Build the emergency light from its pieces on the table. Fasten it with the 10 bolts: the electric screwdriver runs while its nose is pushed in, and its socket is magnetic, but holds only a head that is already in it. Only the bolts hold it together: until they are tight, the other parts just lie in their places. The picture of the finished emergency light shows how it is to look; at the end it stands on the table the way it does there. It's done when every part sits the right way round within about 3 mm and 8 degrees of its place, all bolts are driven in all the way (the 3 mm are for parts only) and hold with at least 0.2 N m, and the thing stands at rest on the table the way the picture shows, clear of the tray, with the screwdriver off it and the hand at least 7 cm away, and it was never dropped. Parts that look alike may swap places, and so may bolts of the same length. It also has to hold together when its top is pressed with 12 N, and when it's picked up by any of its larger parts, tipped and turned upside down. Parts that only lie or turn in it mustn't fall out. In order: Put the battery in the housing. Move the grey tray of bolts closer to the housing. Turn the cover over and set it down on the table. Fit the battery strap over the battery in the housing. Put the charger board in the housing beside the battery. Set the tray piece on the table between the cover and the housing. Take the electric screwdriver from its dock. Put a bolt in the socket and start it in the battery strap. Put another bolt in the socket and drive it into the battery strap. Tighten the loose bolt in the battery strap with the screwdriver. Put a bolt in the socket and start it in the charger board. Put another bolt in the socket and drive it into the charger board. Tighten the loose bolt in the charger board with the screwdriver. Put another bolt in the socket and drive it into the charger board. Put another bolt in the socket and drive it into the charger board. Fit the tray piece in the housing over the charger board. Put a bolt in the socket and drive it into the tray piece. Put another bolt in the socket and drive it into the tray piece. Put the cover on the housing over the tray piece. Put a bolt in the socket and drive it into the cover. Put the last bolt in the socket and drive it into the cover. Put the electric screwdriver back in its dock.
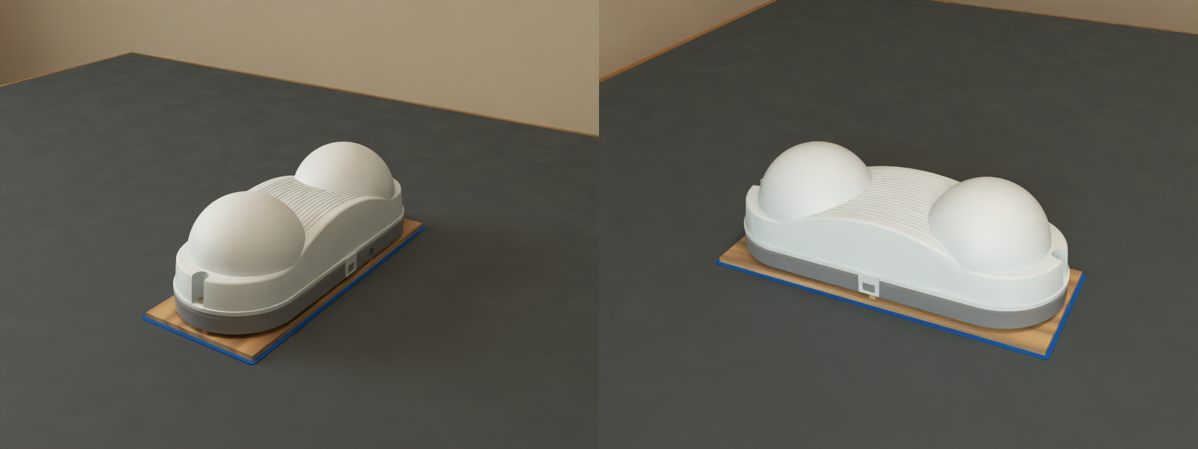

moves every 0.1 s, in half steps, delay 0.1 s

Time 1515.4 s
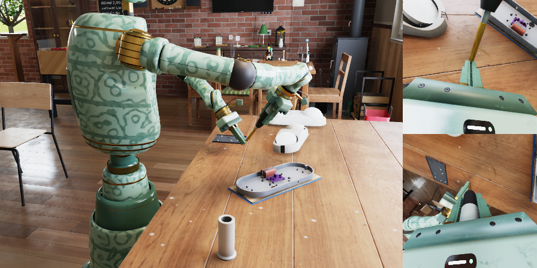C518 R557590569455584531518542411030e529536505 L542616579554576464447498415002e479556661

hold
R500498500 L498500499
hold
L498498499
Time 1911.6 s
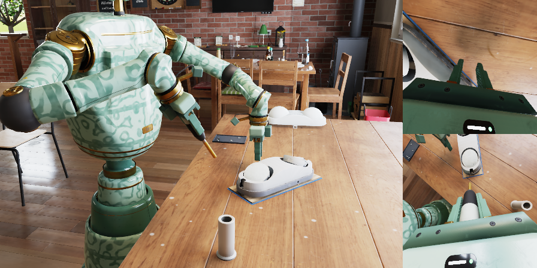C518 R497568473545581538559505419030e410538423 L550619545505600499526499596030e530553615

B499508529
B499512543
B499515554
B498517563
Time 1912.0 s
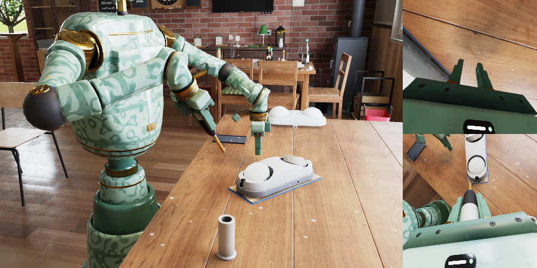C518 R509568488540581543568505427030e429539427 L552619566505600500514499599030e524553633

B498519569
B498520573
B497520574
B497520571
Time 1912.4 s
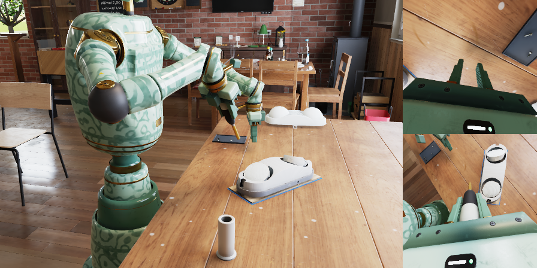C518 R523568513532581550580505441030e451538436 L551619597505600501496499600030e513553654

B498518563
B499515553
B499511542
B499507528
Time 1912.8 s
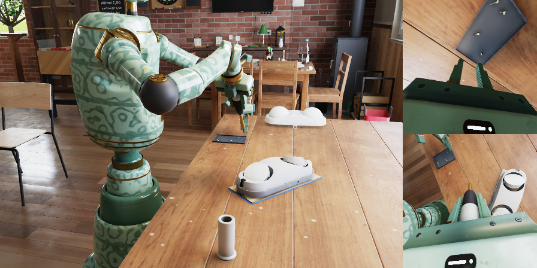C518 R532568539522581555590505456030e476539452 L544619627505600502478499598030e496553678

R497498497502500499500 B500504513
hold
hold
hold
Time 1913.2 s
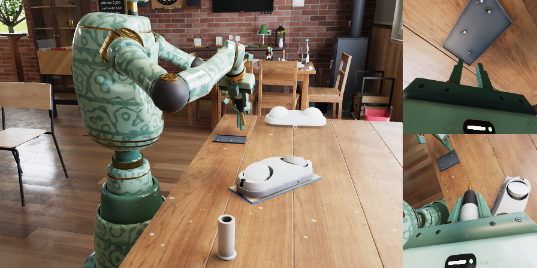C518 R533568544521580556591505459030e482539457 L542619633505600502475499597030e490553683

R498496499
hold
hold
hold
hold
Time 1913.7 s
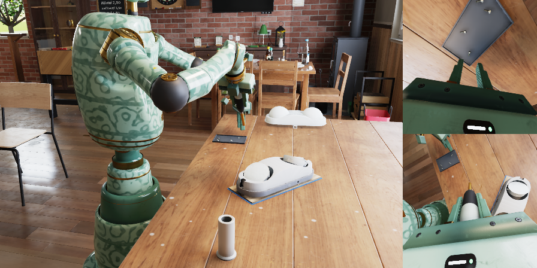C518 R533568544521580556591505459030e482539457 L543619633505600502475499597030e490553683

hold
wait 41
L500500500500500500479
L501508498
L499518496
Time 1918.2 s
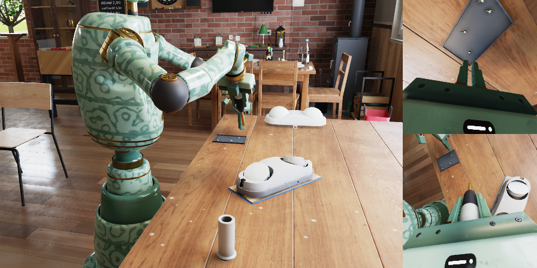C518 R533568544521580556591505459030e482539457 L543619633505600502475499597008e491553683

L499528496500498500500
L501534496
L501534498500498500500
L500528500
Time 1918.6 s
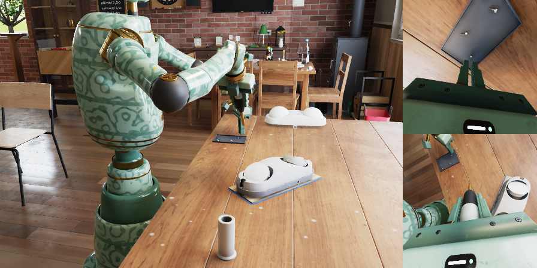C518 R533568544521580556591505459030e482539457 L543626632504600502474499596008e490557680

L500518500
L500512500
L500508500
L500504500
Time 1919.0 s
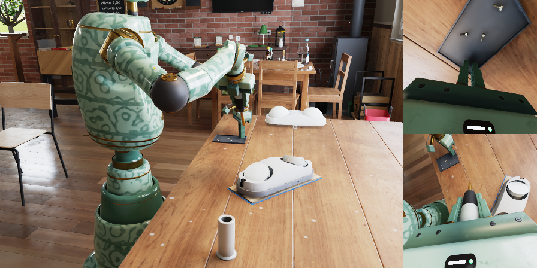C518 R533568544521580556591505459030e482539457 L543630632504600502473499596008e490558679

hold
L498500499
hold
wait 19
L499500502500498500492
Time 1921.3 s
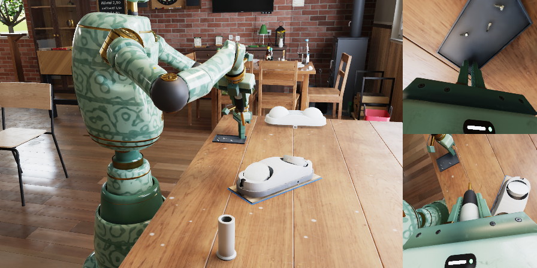C518 R533568544521580556591505459030e482539457 L543630632504600502473499596008e490558679

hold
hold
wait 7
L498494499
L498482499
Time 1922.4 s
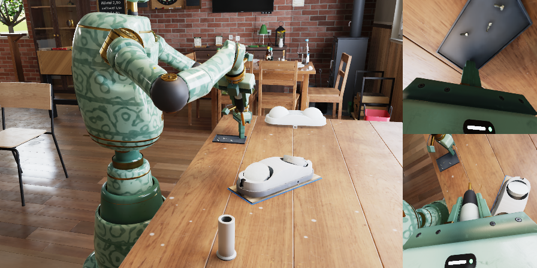C518 R533568544521580556591505459030e482539457 L543630632504600502473499596000e490558679

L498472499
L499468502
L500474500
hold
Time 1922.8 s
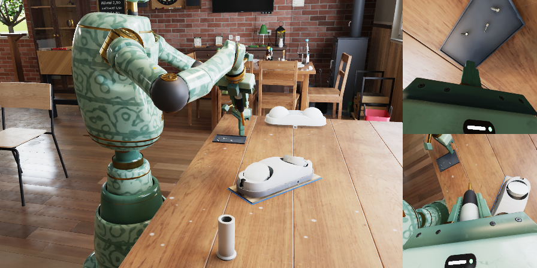C518 R533568544521580556591505459030e482539457 L543625632505600502473499596000e490556681

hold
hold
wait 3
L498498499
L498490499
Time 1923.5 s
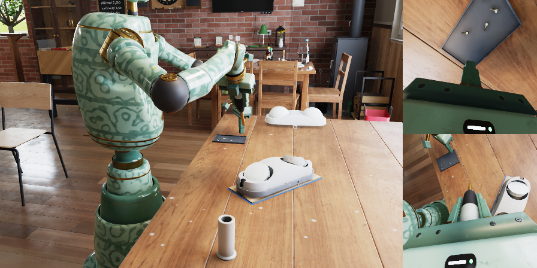C518 R533568544521580556591505459030e482539457 L543624632504600502473499596000e491556681

L499482502501502498540
L498470501501500498540
L496462501500500500540
L498466499500500500519
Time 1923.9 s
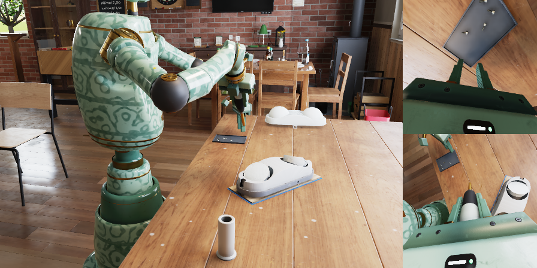C518 R533568544521580556591505459030e482539457 L543619632505600502473499596040e491554682

L498476499
L500486500
hold
hold
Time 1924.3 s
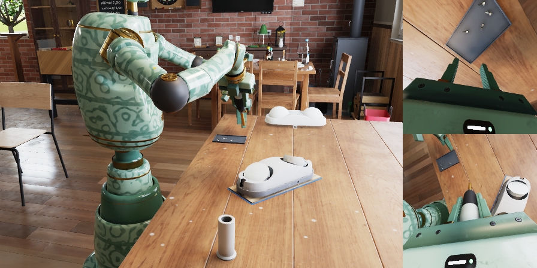C518 R533568544521580556591505459030e482539457 L543615632505600502473499596050e491551684

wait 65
L498498499498500499480
L490500499
L479504500500502500500
L465508499500506500500
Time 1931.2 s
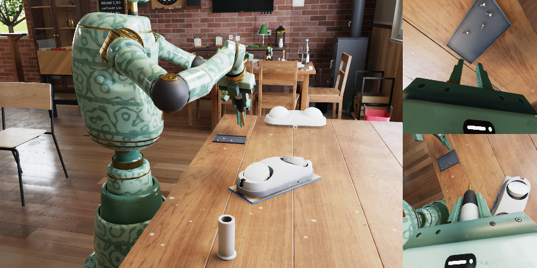C518 R533568544521580556591505459030e482539457 L542615632505600501473500596030e491551684

L454510495500508500500
L445512495500506500500
L443512495499506502500
L453510497499506502500
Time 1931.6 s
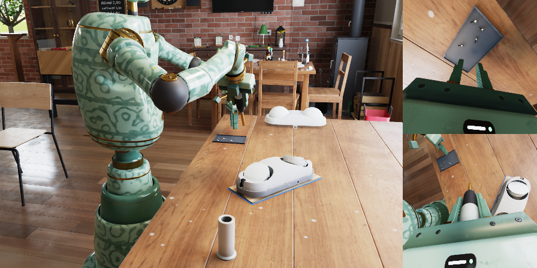C518 R533568544521580556591505459030e482539457 L533617631506600501477500597030e487553688

L466506497500506500500
L482502499
L492500500
hold
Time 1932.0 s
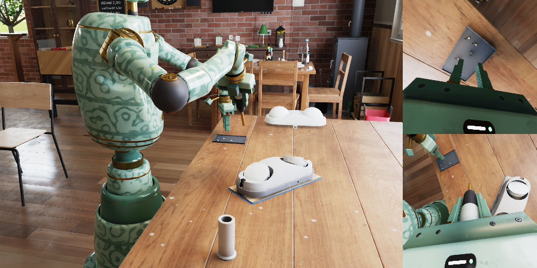C518 R533568544521580556591505459030e482539457 L525619631506600501481500598030e484554690

hold
hold
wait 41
L500504500500500500479
L500512500
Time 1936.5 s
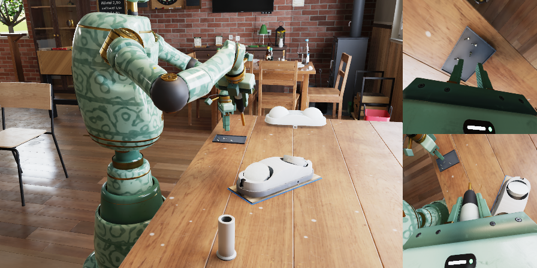C518 R533568544521580556591505459030e482539457 L525619631505600501481500598030e484554690

L501522498
L501532498
L500536500
L499532502500498500500
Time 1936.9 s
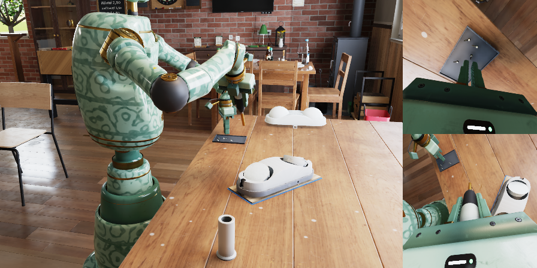C518 R533568544521580556591505459030e482539457 L525625630505600501481500598008e483556689

L499524502
L500516500
L500512500
L500506500
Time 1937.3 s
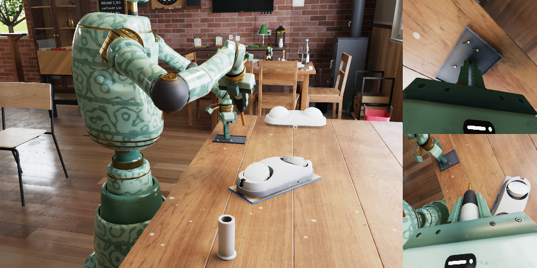C518 R533568544521580556591505459030e482539457 L526630631505600501480500598008e482558688

hold
hold
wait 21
L499502502500500500493
hold
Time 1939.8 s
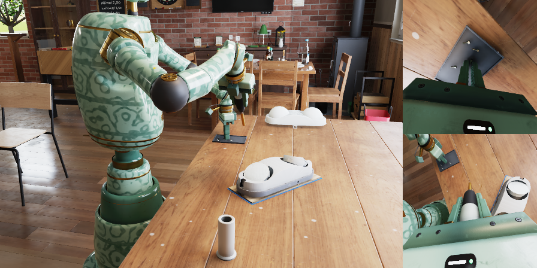C518 R533568544521580556591505459030e482539457 L526630631505600501480500598008e482559687

hold
hold
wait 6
L500498500
L499490498
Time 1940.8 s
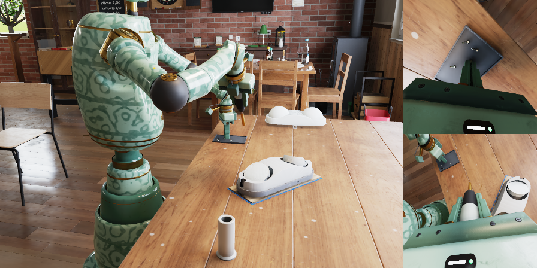C518 R533568544521580556591505459030e482539457 L526630631505600501480500598002e482559687

L499478498
L500470500
L499472502
L498482501
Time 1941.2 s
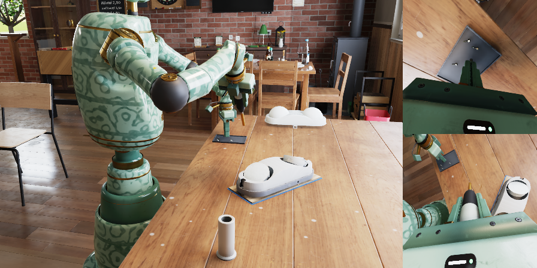C518 R533568544521580556591505459030e482539457 L526626631505600501480500598002e483557688

hold
hold
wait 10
L501500498
R499500502 L502498492498496501500
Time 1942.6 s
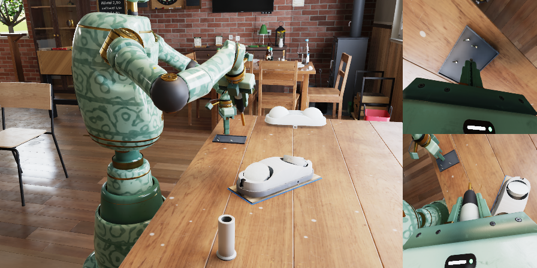C518 R533568544521580556591505459030e482539457 L525624631505600501480500598002e483556689

R499504504 L505496483495490505500
R500510506 L509494469491484510500
R500514508 L512492458490480514500
R502516509 L513490454487476515500
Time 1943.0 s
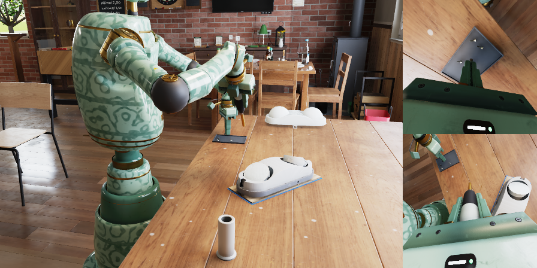C518 R534570545521580556591505459030e483540458 L527623626500600497472503596002e487557685

R502514509 L514490450486472515500
R503514511 L514492450486472515500
R503516511 L514492450485472517500
R501516511 L514490450485474517500
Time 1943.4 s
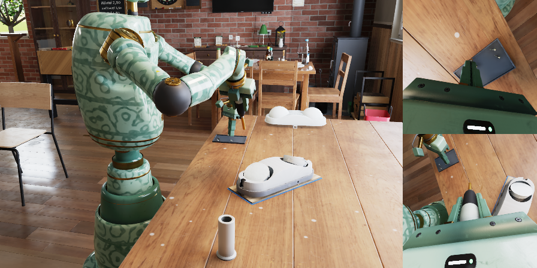C518 R534573547521580556591505459030e483542459 L530622616491599487455507589002e490557680

R501516511 L515490448486474515500
R503514511 L515490448486472515500
R504514509 L514490450485472517500
R504514509 L514490450486474515500
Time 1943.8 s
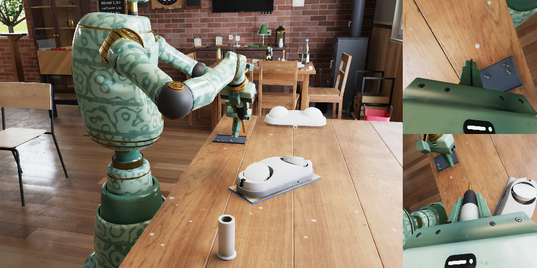C518 R535577550521580556591505459030e484544461 L533620605483595474437509577002e494558673

R502514509500500500500 L515490448486474515500
R502514509 L515490448486472515500
R502512509 L516490449485472517500
R500508506 L516488449485472517500
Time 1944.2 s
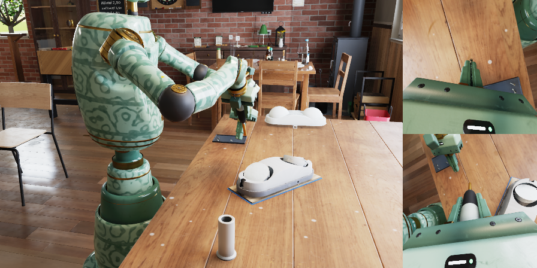C518 R536581552520580556591505459030e485547463 L537618594478589460422508562002e496560666

R501506504 L517488447486474515500
R501504504 L517488447486474515500
R498504506 L516490450487474515500
R498504506 L514494458488476513500
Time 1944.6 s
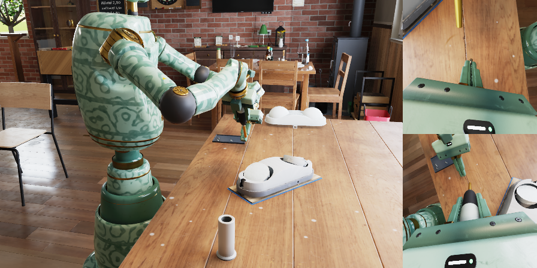C518 R536583553520580556591505459030e486548464 L541615583477581446410503544002e498561658

R499502504 L511500468491480510500
R499502502 L506504479495488505500
R499500502 L503506490498494501500
hold
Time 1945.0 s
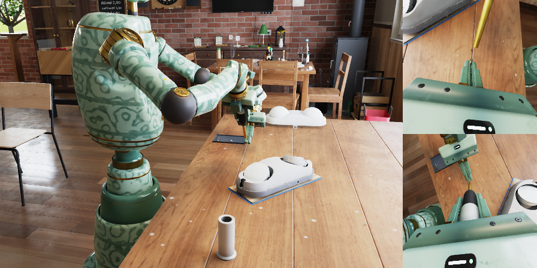C518 R537584554521580556591505459030e486549465 L544615575479575438405498531002e498563653

hold
hold
R498498499
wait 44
R501502504
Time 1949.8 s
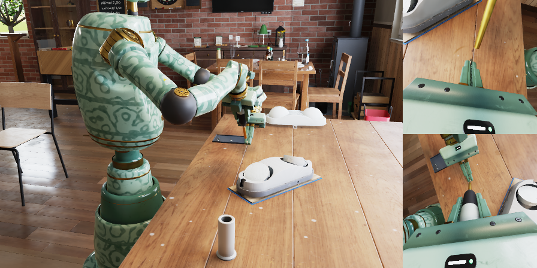C518 R537584554521580556591505459030e486549465 L544616575479575438405498530002e498563653

R504510507
R505514512
R505516512
R503514511
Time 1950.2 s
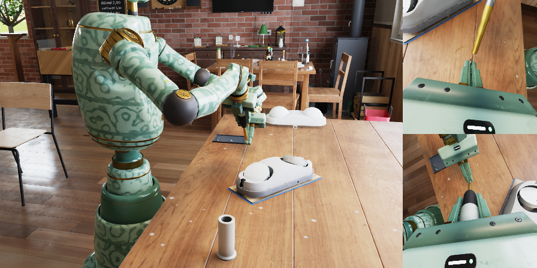C518 R538587556520580556591505459030e487550466 L544616575479575438405498530002e498563653

R502512509
R500508506
R500504506
R499500504
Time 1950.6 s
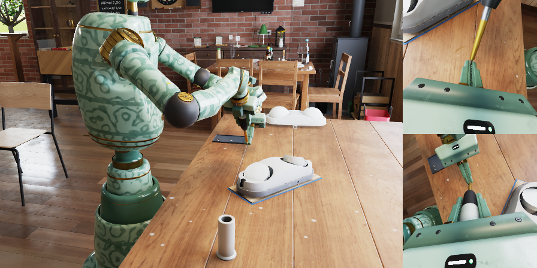C518 R538589558521580556591505459030e488552468 L544616575479575438405498530002e498563653

hold
R498500499500500500500
hold
R500500500
R502500501
R501500502
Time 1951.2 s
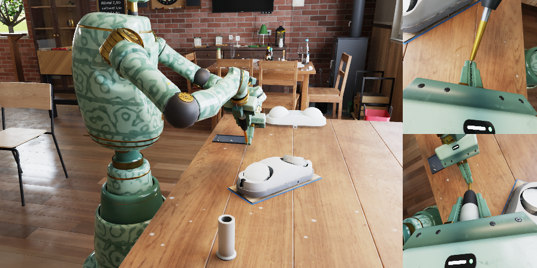C518 R538590558520580556591505459030e488552468 L544616575479576438405498530002e498563653

R501500504
R499500504
hold
R498500501
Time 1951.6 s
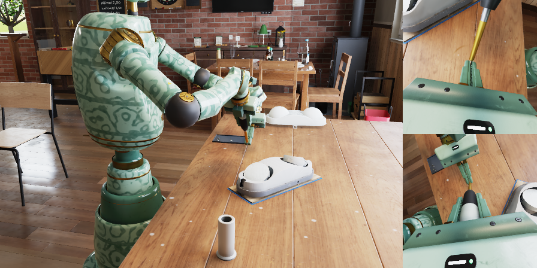C518 R539590558520581556591505459030e488552469 L544616575479576438405498530002e498563653

hold
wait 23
R499500502503508505500
R499500502504520514500
R498500501505528518500
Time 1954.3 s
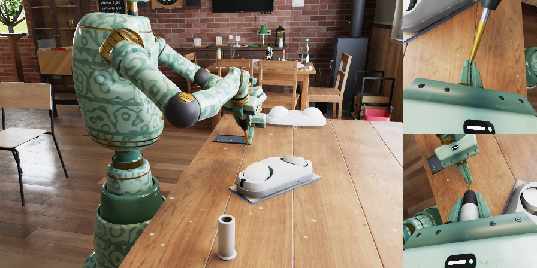C518 R539590558521581556589508455030e488552469 L544616575479576438405498530002e498563653

R498500501507530521500
R498500501507532521500
R499500502506532522500
R499500502508532523500
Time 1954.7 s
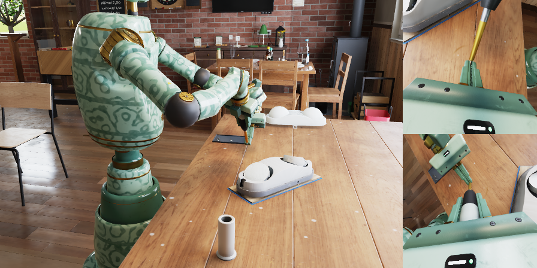C518 R538590558521581555577521439030e488552468 L544616575479576438405498530002e498563653

R499500502508532523500
R498498501507532521500
R498498501507532521500
R498498501508532523500
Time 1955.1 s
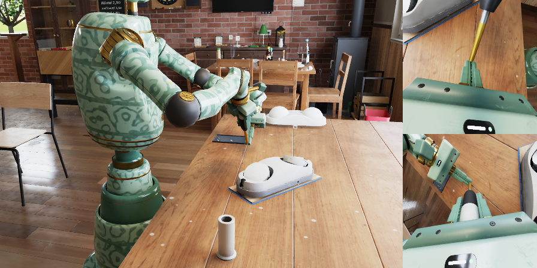C518 R538590558521582554555536424030e488552469 L544616575479575438405498530001e498563653

R500498500508532523500
R498498499507530521500
R498498501507530521500
R498498501508532523500
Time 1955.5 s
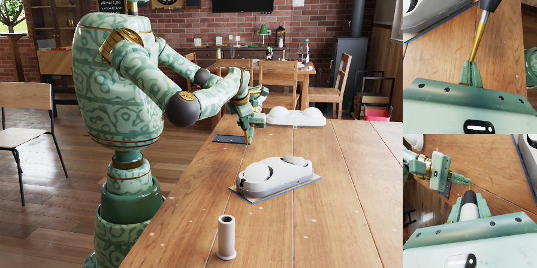C518 R538590558521582553526548416030e488552468 L544616575479575438405498530001e498563653

R498498501509530521500
R498498499505516512500
R498498501500500500500
R499498502499494498500
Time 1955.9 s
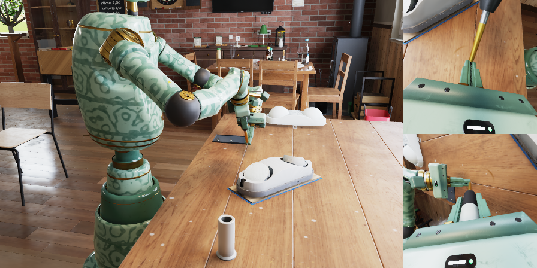C518 R538590558521582553505553415030e488551468 L544616575479575438405498530002e498563653

hold
hold
R498498499
hold
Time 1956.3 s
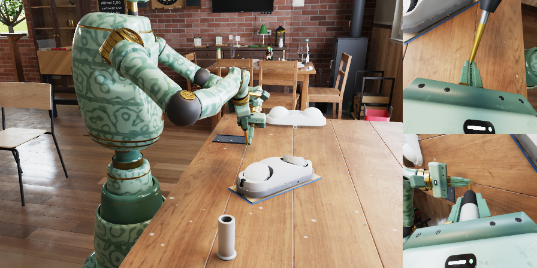C518 R538590558521583552508552415030e489551469 L544616575479575438405498530002e498563653

hold
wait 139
R498500499
hold
L498498499500500500514
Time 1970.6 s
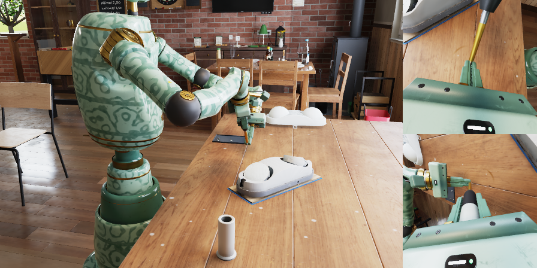C518 R538590558521582553508552415030e489551468 L544616575479575438405498530002e498563653

L498498499500500500508
hold
hold
hold
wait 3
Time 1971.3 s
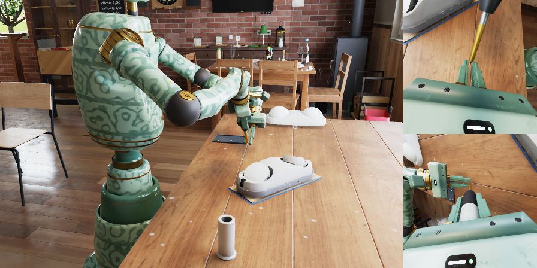C518 R538590558520583553508552415030e489552468 L544616575479575438405498530010e498563653

hold
R500496500
R499494498
R497488495
R495482488
R494478484500498500500
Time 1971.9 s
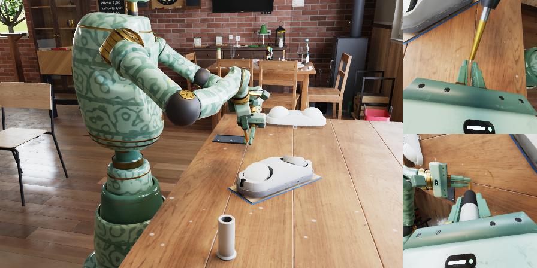C518 R538588557520583553508552415030e488550467 L544616575479575438405498530010e498563653

R496476476496496499500 L499498502
R504478462488490499500 L502492509
R511480447481484501500 L501486517502496501500
R515482438477480500500 L498486529508490500500
